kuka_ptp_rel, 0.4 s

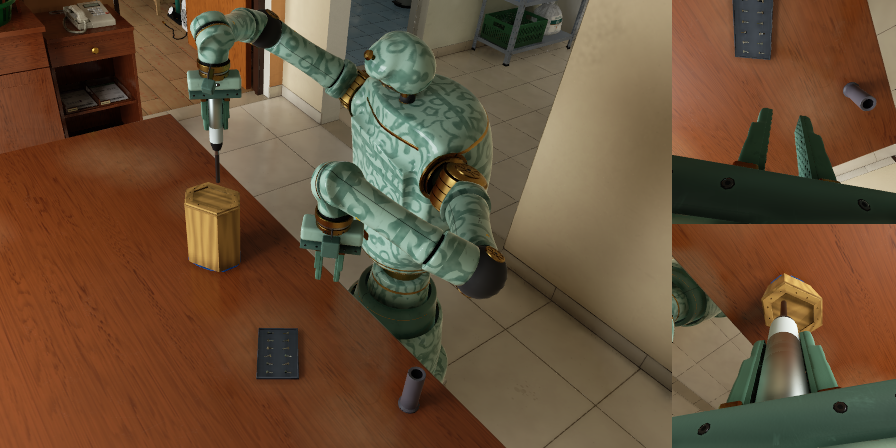R joints 134 20 -97 72 -108 131 -74, 519 -109 439, 0 0 -100, 99 -17 0, 31. L joints 115 66 -79 111 -130 142 -126, 429 334 341, 0 0 -100, -87 49 0, 24. Torso joints 280. Base. Camera 834 1081 1133, -38 -69 -62, -90 42 9

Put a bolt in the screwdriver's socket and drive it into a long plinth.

R: PTP_REL {A1 0.03, A2 -0.31, A3 -0.01, A4 -0.20, A5 -0.01, A6 0.06, A7 0.05}
R: GRIP(0.0)
L: PTP_REL {A1 -0.06, A2 0.26, A3 -0.01, A4 -0.05, A5 0.04, A6 -0.12, A7 -0.22}
SET_base({forward 0.1, left 0.2, turn_left 0.05})
